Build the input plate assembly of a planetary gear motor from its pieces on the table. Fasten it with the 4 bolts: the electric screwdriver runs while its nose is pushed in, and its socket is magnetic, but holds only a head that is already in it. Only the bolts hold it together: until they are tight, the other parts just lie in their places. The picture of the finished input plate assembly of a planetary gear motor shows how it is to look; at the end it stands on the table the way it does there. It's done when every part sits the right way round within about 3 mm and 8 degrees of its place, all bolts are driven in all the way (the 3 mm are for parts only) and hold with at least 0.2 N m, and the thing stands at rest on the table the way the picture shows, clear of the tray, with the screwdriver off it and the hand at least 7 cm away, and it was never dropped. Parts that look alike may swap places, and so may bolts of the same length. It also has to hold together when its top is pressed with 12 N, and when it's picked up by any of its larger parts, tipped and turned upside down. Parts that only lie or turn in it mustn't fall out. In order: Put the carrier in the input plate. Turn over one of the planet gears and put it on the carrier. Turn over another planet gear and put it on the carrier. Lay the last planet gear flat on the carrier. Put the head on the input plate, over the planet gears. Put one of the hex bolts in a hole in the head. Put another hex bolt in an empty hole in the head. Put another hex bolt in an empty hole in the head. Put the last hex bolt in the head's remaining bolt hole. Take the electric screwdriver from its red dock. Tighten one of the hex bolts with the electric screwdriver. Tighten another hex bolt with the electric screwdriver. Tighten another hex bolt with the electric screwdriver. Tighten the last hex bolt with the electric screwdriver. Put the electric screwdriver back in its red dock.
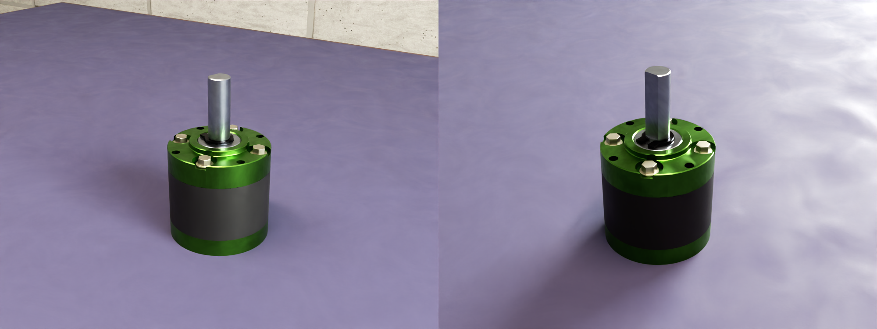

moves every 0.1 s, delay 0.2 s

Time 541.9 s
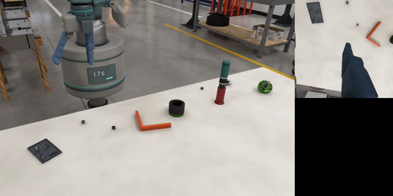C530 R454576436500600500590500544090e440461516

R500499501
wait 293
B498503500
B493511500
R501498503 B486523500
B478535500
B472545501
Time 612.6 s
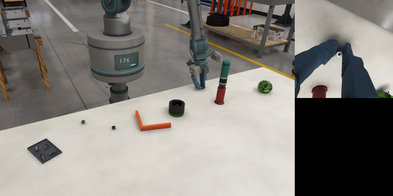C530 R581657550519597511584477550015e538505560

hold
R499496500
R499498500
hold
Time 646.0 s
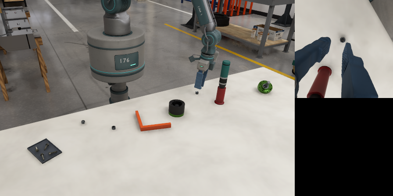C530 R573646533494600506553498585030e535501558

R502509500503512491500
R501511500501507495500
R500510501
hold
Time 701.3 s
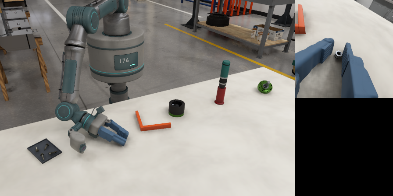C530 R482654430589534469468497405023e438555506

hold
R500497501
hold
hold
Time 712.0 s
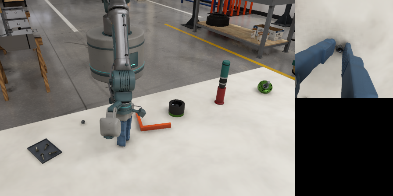C530 R478657431495599485468484407020e473526508

R501500501499500500490
hold
R501500501500500500500
hold
hold
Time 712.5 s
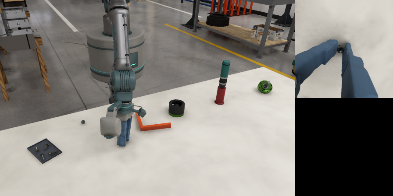C530 R478657431495599484468483407015e473526508

R500500501500500500495
R500499501500500500504
R500498501
R500496501
R500494502
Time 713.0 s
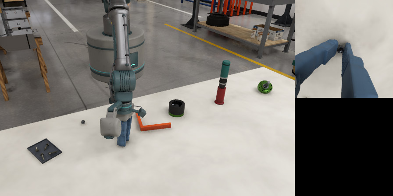C530 R478657431495599485468484407015e473526508

R500492502
R500490502
R500490501
hold
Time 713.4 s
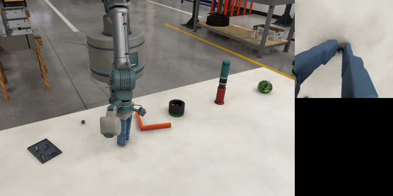C530 R478656431495599485468484407015e473525508

hold
hold
hold
hold
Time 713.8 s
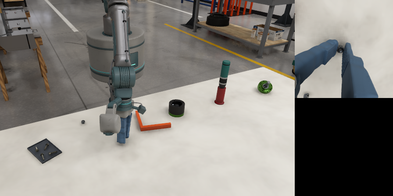C530 R478654431495599485468484407015e473523508

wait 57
R502494503
R505487506500501500500
R511480513500502500500
R519477520502503499500
R528477528503504499500
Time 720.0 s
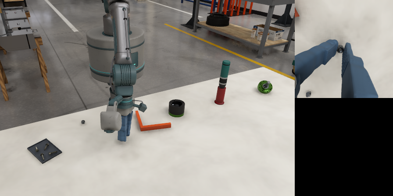C530 R480651432495599485467484407015e473521509

R534477533504506498500
R538480538504507498500
R538485541505507498500
R539491542505508498500
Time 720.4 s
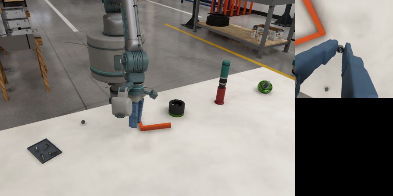C530 R491642443496599488460488409015e479510514

R539494540505508497500
R540496539506508497500
R541497539506508497500
R541499540505508498500
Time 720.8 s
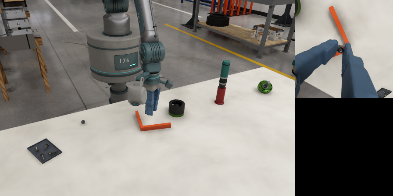C530 R508639459498600495450495414015e488502521

R540499540504507498500
R538499538504506498500
R535498536504506498500
R531500531503505498500
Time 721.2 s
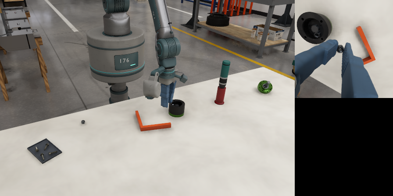C530 R524639475501600501441501419015e497499526

R525502526503503498500
R518505518
R509509511501501499500
R503508505
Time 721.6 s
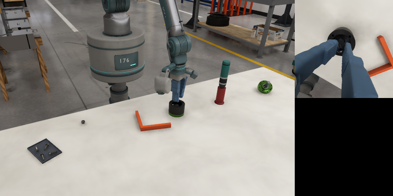C530 R537640486503600505436506423015e505498531

R500504502
hold
hold
hold
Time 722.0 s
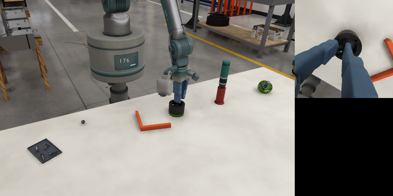C530 R539643488504600506436507424015e507500531

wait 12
R499500501
R499504501
R499507500500500499500
R499507500
R499505501
R500502502
